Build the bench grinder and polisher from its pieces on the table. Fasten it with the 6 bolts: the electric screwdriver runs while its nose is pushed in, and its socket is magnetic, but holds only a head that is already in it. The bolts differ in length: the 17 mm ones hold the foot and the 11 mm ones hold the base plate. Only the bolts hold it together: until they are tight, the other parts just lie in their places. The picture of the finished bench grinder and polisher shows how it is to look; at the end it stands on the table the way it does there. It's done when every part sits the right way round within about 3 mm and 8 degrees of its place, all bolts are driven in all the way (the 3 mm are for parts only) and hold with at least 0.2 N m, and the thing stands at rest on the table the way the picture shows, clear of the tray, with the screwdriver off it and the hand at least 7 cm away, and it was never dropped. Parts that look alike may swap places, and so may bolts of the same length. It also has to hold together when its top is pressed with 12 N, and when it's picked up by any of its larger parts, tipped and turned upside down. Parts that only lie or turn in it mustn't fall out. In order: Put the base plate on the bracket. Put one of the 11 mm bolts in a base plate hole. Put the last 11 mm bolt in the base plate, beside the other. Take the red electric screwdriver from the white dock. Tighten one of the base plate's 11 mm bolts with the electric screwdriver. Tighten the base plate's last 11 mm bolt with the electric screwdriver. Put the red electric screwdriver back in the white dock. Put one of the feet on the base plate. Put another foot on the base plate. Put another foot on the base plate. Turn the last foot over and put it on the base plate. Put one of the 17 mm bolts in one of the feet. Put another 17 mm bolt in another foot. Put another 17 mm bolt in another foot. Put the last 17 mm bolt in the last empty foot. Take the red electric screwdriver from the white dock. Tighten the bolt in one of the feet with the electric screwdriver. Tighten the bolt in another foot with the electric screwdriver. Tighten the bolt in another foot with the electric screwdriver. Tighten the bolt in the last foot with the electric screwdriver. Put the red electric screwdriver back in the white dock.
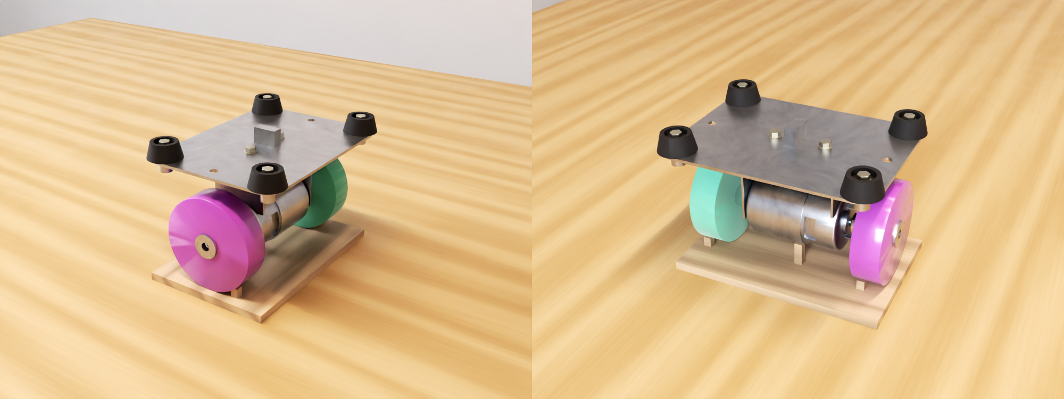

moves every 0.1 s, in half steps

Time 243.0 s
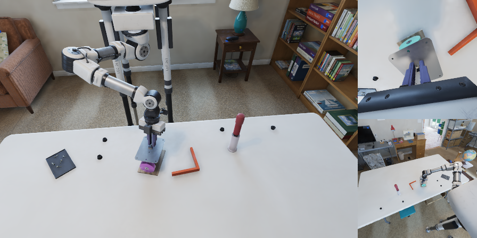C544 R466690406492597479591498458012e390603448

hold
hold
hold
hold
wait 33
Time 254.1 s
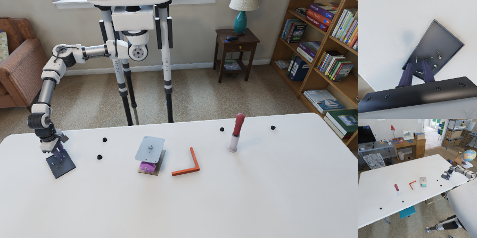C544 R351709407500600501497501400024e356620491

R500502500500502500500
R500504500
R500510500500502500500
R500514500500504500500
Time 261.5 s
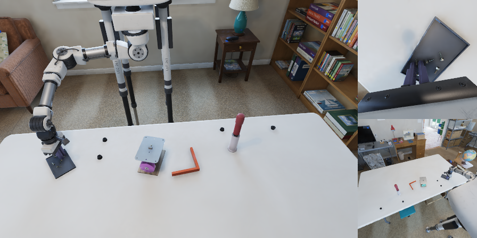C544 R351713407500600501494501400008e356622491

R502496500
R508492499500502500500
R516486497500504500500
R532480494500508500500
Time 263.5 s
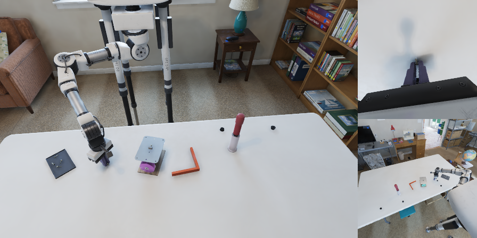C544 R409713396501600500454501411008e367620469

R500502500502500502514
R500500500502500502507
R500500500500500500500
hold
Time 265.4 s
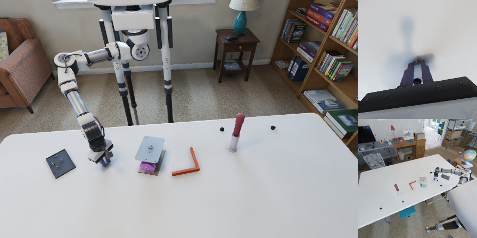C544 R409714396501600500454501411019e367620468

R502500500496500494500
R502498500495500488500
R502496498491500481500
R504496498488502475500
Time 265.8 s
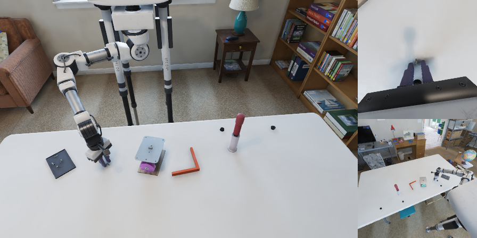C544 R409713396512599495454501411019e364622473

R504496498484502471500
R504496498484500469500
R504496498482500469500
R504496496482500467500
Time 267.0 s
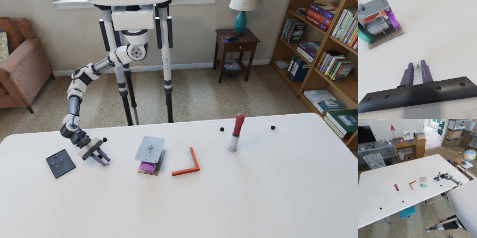C544 R411710395571559462452500412019e360659505

R500498500488500475500
R500500500491500481500
R500500500493500487500
R500500500496500494500
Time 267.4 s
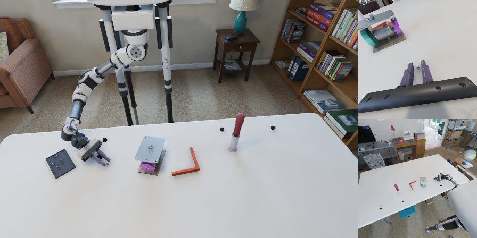C544 R411710395578547458452500412019e365669509

R500502502
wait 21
R500500500500500500495
hold
R500502498
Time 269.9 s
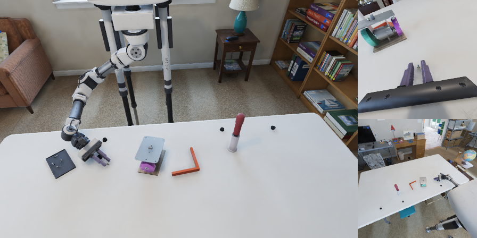C544 R411710395578547458452501412019e365669509

R500502498500500500505
hold
hold
R500504500
R500506500
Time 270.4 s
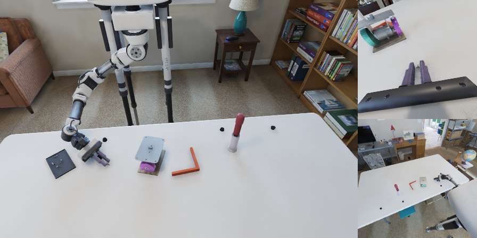C544 R411711395578547458452500412014e365669509

hold
R502502500
R502502500
R500502500
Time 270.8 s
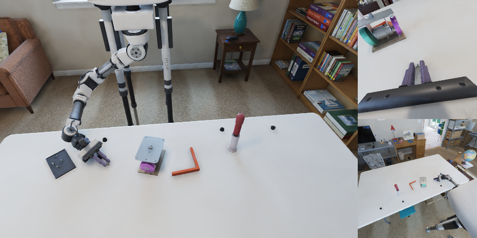C544 R412712395578547458452501412014e365670509

hold
R500502502
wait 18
R498500500
R498500502
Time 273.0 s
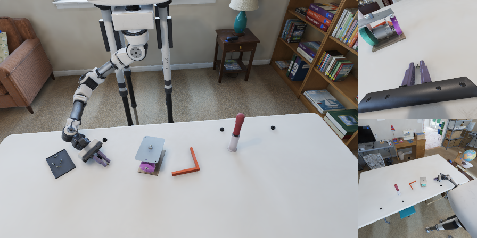C544 R411712395578547458452500412014e365670509

R498502502
hold
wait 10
R498502500500500500486
hold
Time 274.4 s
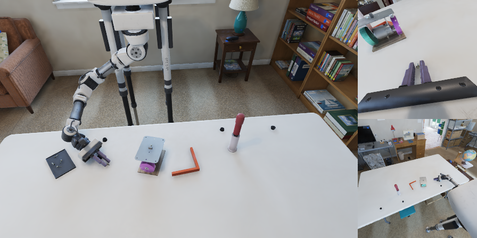C544 R411712395578546458453500412014e366670509

hold
hold
hold
hold
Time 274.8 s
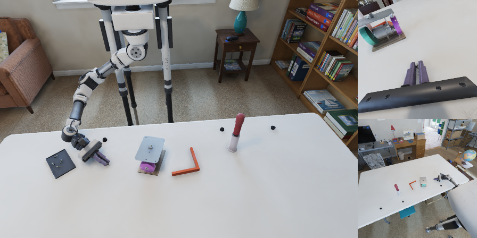C544 R411712395578546458453500412008e365670509

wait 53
R502500500
R502494500
R506484500502502504500
R512472499505506508500
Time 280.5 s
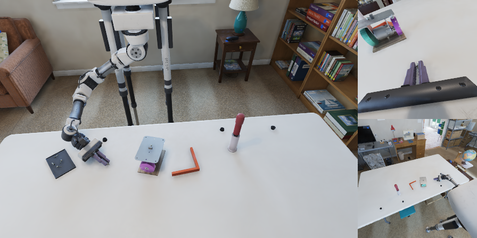C544 R412710395577548458452500412008e365669509

R520460497507508513500
R528452496511512517500
R534450496515516521500
R540450497516518525500
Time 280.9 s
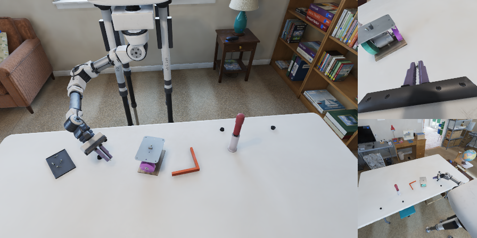C544 R417701394566560456444501417008e358654507

R544452497516518525500
R542458497518520525500
R540462495520520523500e505378430
R542466495522520524500
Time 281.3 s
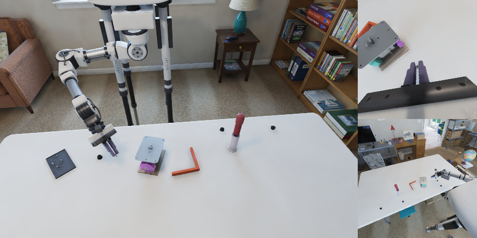C544 R427691393547577457433500426008e355626495

R542472497522522524500
R544476499522522524500
R544476499525520522500
R544480499527520520500
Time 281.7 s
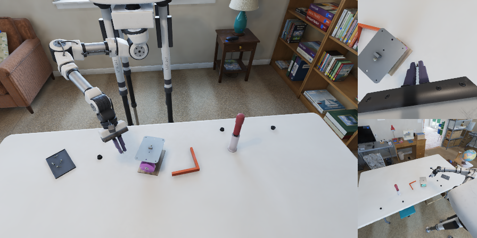C544 R436686393526591466422499437008e363607477

R542484501527520520500
R542488501527520520500
R544492503527520518500
R546494503527520516500
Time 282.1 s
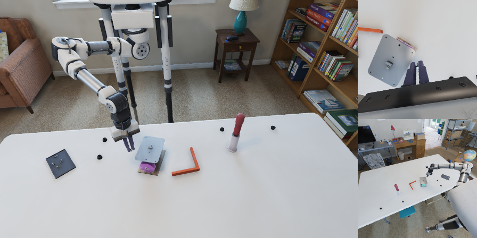C544 R445683393510598481415499448008e377598461

R546496503527520516500
R546500503529520514500
R546504503529520514500
R544508503527518512500
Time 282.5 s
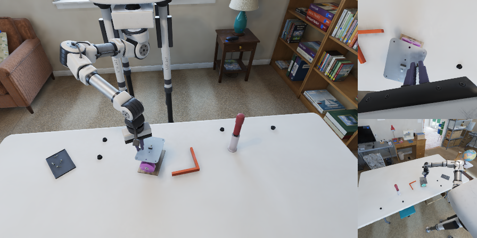C544 R456683394496600504407498463008e392598448

R540512503525516510500
R532514504520514507500
R522514502514510505500
R512512501508506503500
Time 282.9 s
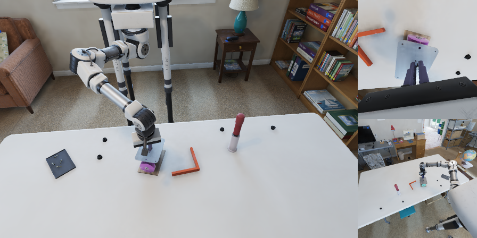C544 R463685395492598520404498472008e402602440

R506510500
R502506500
R500504500500500500500
hold
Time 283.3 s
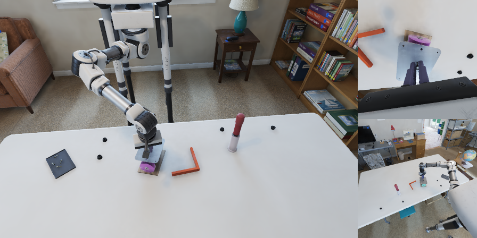C544 R464687395492597521404498474008e404603439

hold
R500500500
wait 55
R500502500
R500504502
R500506502
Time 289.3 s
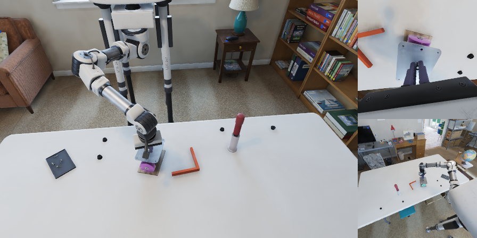C544 R464688395492597521404498474008e404603439

R500504500
R500504498
hold
R500502500
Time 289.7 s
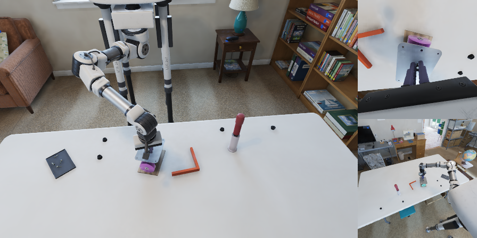C544 R464688395492597521404498474008e404604439

hold
R500502500
R500504500
hold
R500502500
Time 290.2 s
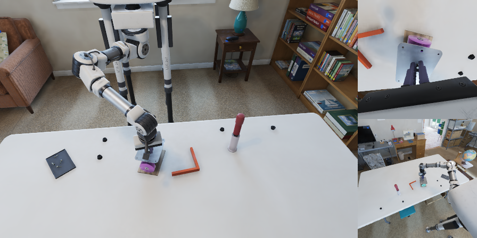C544 R464689395492597522404498474008e404604439

hold
R500502500
hold
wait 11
R502502500
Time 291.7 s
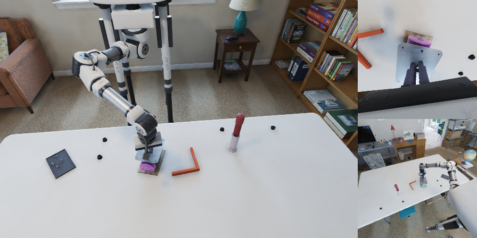C544 R464689395492597521404498474008e404604439

hold
R500504502
hold
R500502500
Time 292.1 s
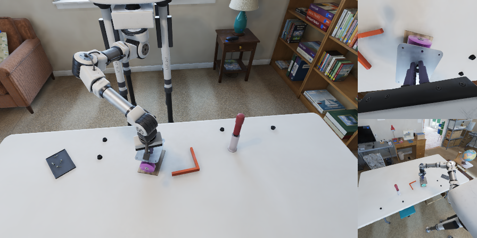C544 R464690395492597521404498474008e404605439

hold
hold
hold
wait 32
R502500498
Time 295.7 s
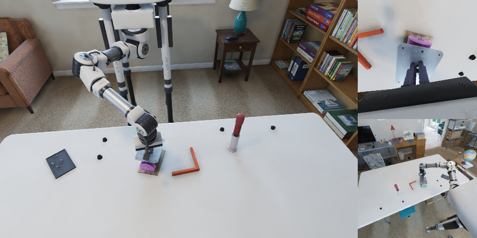C544 R464690395492597521404498474008e404605439

hold
hold
hold
hold
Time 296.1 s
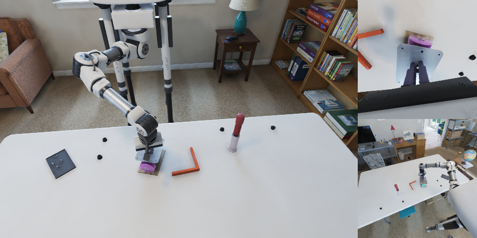C544 R464690395492597522404498474008e404605438

hold
hold
hold
hold
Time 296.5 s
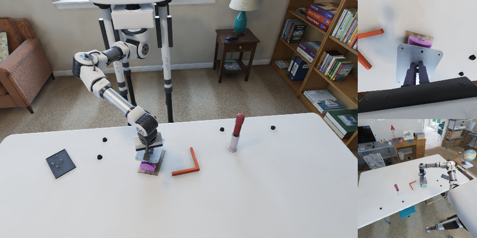C544 R464690395492597522404498474008e404605439

hold
hold
hold
hold
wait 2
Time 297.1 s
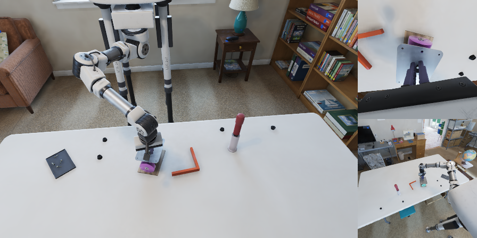C544 R464690395492597522404498474008e404605439

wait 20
R500500500500500500515
R500500500500500500504
hold
hold
hold
hold
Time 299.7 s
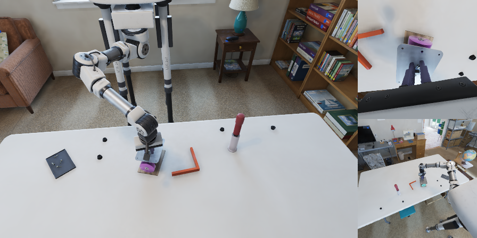C544 R464690395492597522404498474012e404605439

hold
hold
hold
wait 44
R500498500
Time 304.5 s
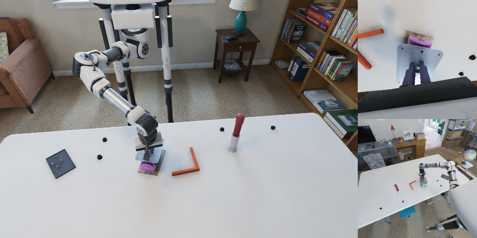C544 R464690395492597522404498474012e404605439

R500496500
R504490500
R508484503500498500500
R524476506500494500500
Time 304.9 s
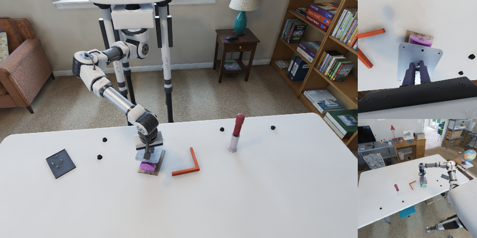C544 R465688395492597521404498473012e404604439

R539468511498490498500
R557462514496484498500
R573460517496482498500
R585462520494480498500
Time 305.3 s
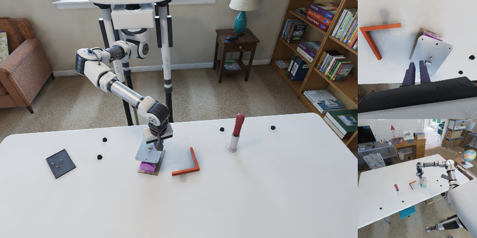C544 R474681397491598519407498464012e410600437

R589462522494478498540
R589462522496476496540
R589462520496478496540
R589460518494478496540
